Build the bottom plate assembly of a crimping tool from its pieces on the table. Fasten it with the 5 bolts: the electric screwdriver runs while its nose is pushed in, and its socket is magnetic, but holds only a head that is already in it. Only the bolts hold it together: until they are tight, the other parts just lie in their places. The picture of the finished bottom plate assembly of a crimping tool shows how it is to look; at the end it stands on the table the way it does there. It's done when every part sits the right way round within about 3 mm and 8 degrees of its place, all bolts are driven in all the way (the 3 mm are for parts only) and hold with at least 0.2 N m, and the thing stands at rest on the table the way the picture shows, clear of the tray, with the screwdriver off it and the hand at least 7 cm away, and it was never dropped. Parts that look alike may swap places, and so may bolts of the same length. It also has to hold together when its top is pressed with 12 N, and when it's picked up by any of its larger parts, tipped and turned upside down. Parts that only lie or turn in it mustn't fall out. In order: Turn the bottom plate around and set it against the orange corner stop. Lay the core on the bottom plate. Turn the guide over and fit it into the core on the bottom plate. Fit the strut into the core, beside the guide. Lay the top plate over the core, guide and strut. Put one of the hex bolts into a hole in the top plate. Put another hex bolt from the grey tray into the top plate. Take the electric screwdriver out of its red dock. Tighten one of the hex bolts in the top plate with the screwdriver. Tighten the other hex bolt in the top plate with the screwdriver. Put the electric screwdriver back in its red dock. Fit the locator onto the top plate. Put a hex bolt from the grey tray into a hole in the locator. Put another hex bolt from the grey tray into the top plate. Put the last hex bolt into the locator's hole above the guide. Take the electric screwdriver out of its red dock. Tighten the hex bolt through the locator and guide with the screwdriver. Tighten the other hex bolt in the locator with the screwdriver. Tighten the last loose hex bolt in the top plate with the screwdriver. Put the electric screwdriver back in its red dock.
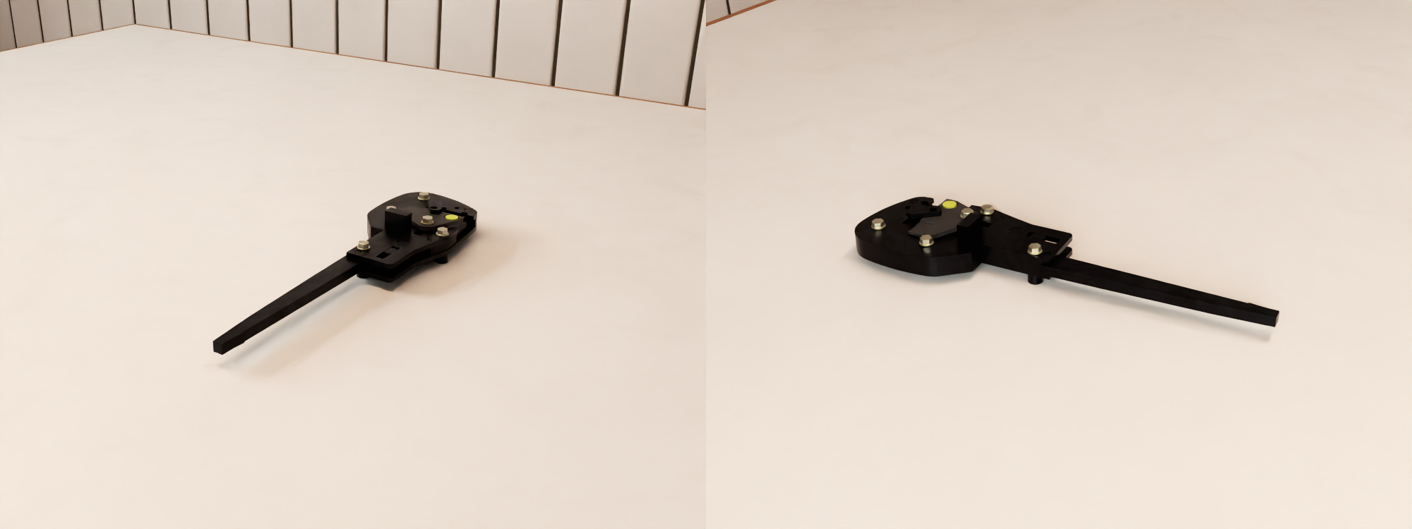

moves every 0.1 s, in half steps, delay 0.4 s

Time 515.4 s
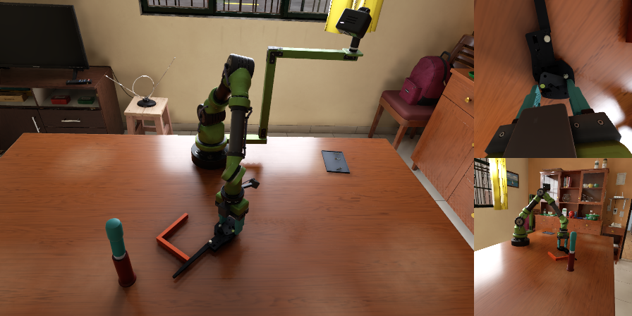C536 R504689414500600501424499565054e506578471

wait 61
R500498500
R503482500
R509468505500496500500
R528466523500486500500
R547474544500474500500
R566486558500464500500
R577498564500458500500
R581502568500456500500
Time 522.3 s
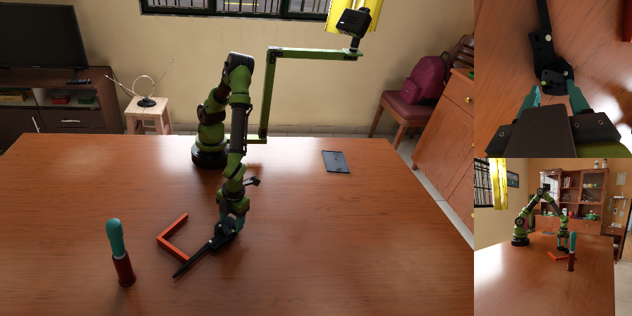C536 R505685414500600501423499564055e505577473

R580504569500456500503
R582506571500456500500
R582504571500456500497
R582502571500456500500
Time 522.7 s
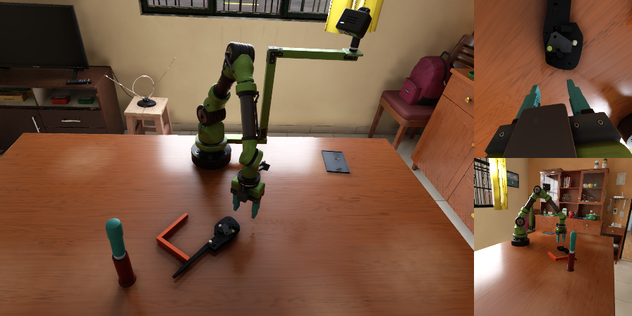C536 R518682426500600501410499543055e506572482

R579502571500456500491e508498515
R582502571501458498500
R583502569501458498496e513504503
R584504570502456501500e518508497
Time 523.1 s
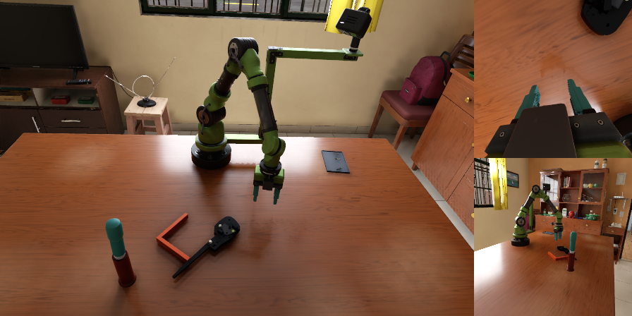C536 R538683443499600500400499507058e510570490

R583502569500456500497
R583504572501456498500e526516491
R583506575501456498497e528520482
R582506571501456498500e534524481
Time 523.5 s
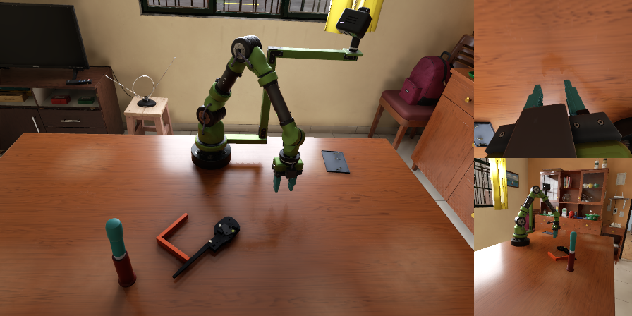C536 R555683458499600500403499475045e513571491

R582504571500456500500e538528485
R583502569500456500500e543534483
R584502570501456498497e546540479
R584502570501456498507e550550477
